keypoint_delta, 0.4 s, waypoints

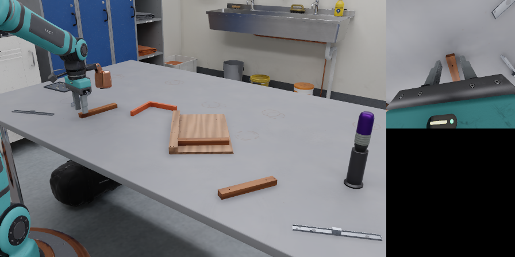R -428 489 1295, 0 100 0, -71 0 71, 44. Base. Camera 526, 0 41 91, 100 1 0

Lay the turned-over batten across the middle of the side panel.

R547444528508499491491499508
